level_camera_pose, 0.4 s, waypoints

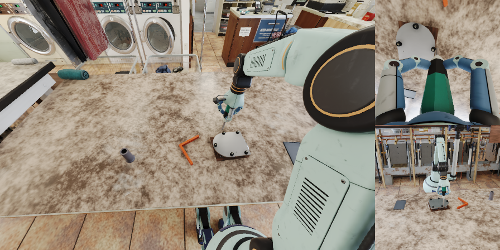R 199 464 425, -4 100 -3, 23 3 97, 29, tips 0 -23 132, 19 9 132, -19 12 132. Base. Camera 639, 0 79 62, 100 0 0
R550616356496600497523503597029t500500500i500500500m500500500 B500500500

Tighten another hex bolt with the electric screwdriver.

R549618356496600498523503597014t500518488i474486478m523486481
